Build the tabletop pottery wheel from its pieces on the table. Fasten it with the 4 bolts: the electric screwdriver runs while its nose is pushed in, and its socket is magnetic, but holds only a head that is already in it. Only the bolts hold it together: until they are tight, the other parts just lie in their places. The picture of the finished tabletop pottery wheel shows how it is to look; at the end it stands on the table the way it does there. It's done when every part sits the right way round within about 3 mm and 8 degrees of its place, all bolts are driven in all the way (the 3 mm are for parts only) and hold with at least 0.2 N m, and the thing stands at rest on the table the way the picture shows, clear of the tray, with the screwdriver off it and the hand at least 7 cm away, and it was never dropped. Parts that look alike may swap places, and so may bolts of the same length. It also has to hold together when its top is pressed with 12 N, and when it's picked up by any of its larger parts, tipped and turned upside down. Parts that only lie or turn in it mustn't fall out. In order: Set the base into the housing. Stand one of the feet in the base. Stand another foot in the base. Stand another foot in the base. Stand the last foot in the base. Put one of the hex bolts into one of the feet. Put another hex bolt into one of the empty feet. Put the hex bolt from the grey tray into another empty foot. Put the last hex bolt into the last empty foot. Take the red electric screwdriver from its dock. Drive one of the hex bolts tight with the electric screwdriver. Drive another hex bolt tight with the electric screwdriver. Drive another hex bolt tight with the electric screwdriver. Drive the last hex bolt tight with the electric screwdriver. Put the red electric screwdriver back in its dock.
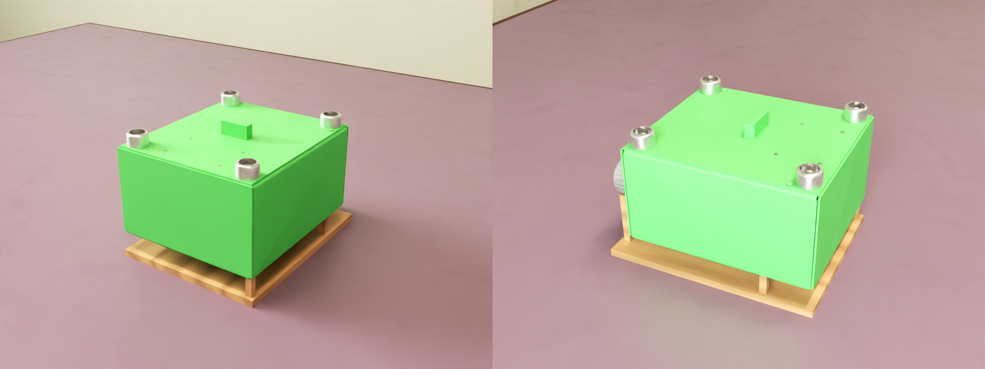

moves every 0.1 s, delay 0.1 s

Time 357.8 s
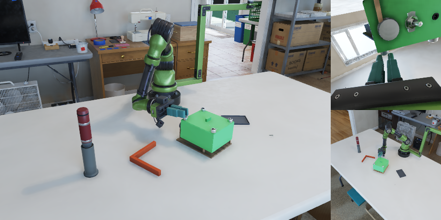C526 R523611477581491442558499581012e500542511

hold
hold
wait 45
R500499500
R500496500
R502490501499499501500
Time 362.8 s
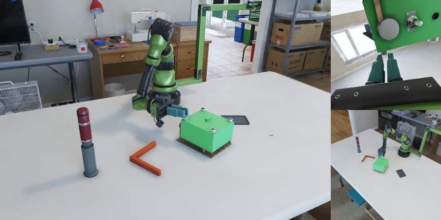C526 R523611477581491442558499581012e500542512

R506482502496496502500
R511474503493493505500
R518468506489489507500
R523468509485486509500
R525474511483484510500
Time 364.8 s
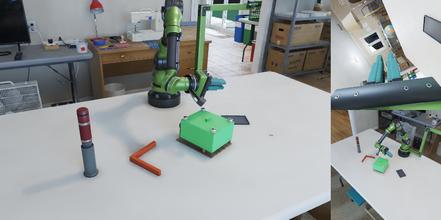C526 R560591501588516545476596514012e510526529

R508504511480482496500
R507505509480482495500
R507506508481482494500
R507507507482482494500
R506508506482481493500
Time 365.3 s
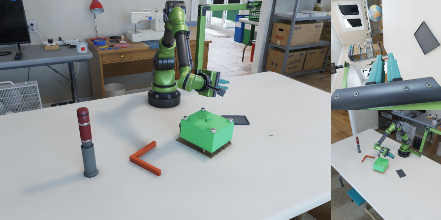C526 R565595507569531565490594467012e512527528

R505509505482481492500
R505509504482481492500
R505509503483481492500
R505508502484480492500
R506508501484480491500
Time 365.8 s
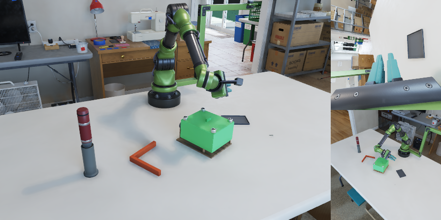C526 R567599509551544574517579442012e514529526

R506509500484480490500
R506510499485480490500
R507509498486480491500
R508509497486479491500
R508509496486479490500
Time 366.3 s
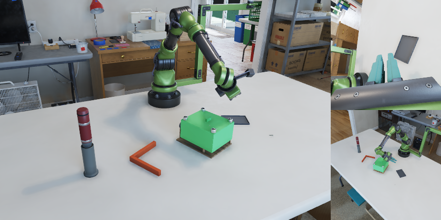C526 R571604508531558575554555436012e518532523

R508509496487479489500
R509509495487478490500
R510509494487478490500
R511509493488478490500
R512509493488478490500
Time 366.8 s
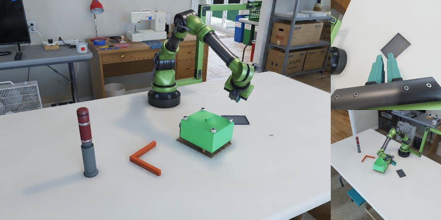C526 R576609505512573567588524459012e524536521

R513509493489478490500
R513509492489477490500
R514508492489477491500
R515508492489477491500
R517507491490477491500
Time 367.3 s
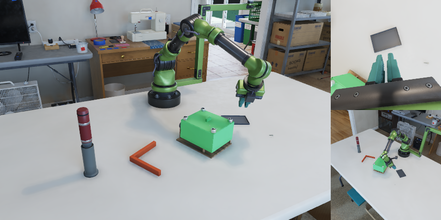C526 R584614501499585552600502498012e530540520

R518507490490477491500
R519507490490476491500
R516506493492480493500
R508503497496490497500
hold
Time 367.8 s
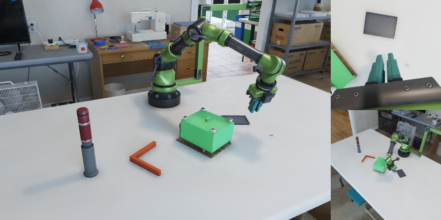C526 R592617497494592538593491534012e536544520

hold
hold
R501500499499499499500
R508502496496490496500
R517505493492481494500
R523507492490476493500
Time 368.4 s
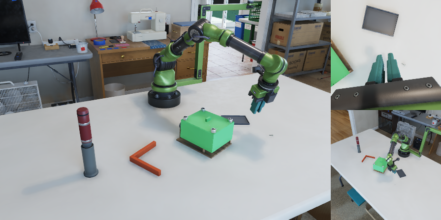C526 R595618495494595532587489548012e538545521

R524507493490475493500
R524509493490475493500
R525512493490476493500
R526519494490476494500
R525525496490477495500
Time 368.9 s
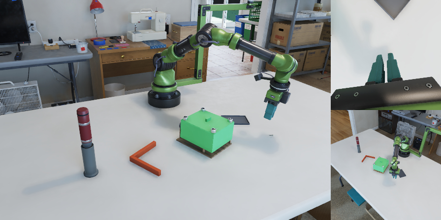C526 R609625491496599511554493584012e546550523

R521527496492482496500
R516525496494487497500e506514496
R509519498496492498500
R504511499498496498500
R502505499
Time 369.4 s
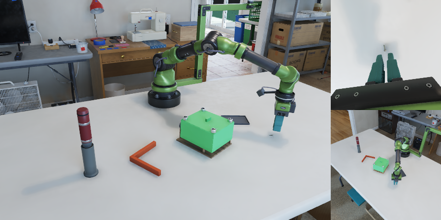C526 R616636490499600500534500594012e549556522

R500502499500500500500
R499500500
hold
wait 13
R500501500
R500503500
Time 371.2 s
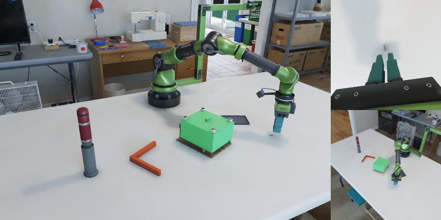C526 R616636489500600500533500594012e549556521

R500506500
R500510500
R500512500
R499512500
R499510500
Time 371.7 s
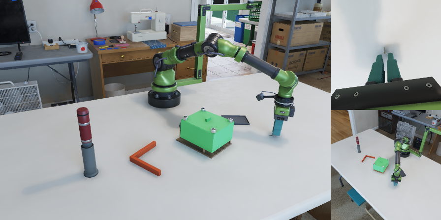C526 R616641489500600500533500594012e550559521

R500506500
R500503500500500500488
hold
R500500500
hold
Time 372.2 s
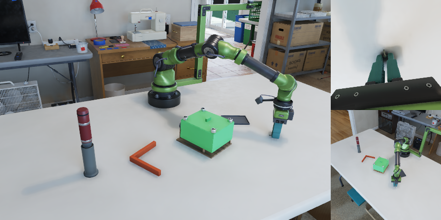C526 R616643490500600500533500594012e550559520

hold
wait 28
R500499500
R500497500
R499492500500502500500
R495484500500507500500
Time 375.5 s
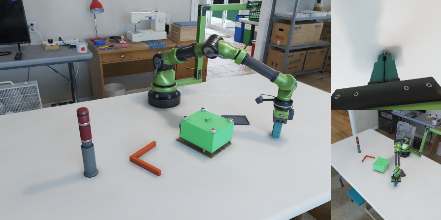C526 R616642490500600500534500594006e550558521

R490475500500514500500
R483466501500522500500
R476462502500529500500
R470463503500533499500
R466468502498534498500
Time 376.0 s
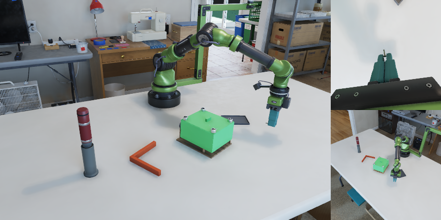C526 R609628490500600500562500579006e543546524

R465473502495533497500
R466477502491530496500
R469481502487527495500
R471484502484524495500
R472487501481522497500
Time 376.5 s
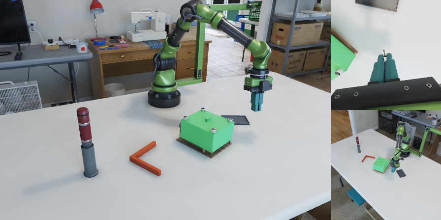C526 R589613491505598481596500527006e526523542

R474490501480521498500
R475491502481520499500
R474492502481520501500
R473493502481520502500
R473495502481519503500
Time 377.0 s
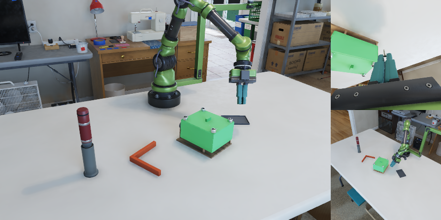C526 R576608492495587450600501492006e523517555

R472496502482519505500
R472497502482518506500
R472497501481516507500
R470497501481514509500
R468498502480510511500e518508495
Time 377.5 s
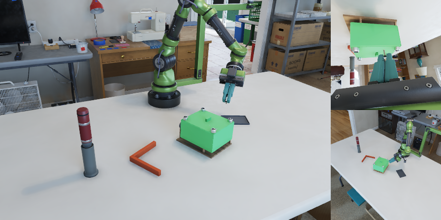C526 R561606493467563429591501459006e527518558

R467500502479506511500
R468502502480503511500
R473503502483501511500
R480505501487500508500
R487507501492500505500
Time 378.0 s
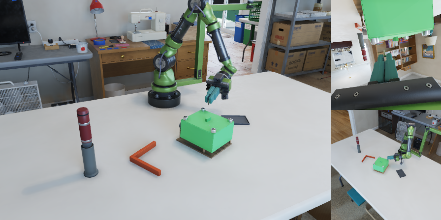C526 R543606494450523417586502449006e541524556

R494508501496500503500
R498507500
R500505500
R500503500
R500502500
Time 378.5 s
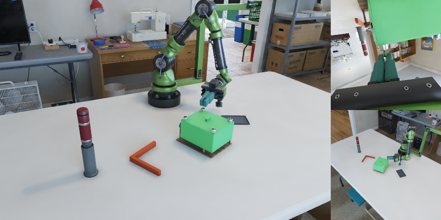C526 R540610494450516415586502449006e545527555

hold
hold
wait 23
R501501501
hold
R501500501
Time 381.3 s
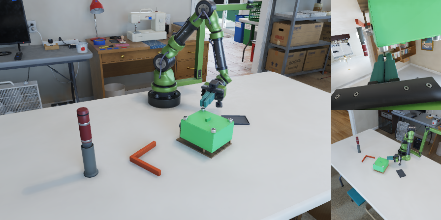C526 R541610495450517415586502449006e545528555

hold
hold
hold
hold
hold
hold
hold
hold
hold
hold
hold
hold
hold
hold
hold
hold
hold
hold
hold
hold
hold
hold
hold
R499500500
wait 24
R500501500
hold
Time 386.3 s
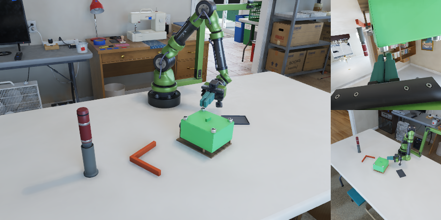C526 R540610495450517415586502449006e545528555

R500501500
hold
R500501500
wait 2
R500501500
hold
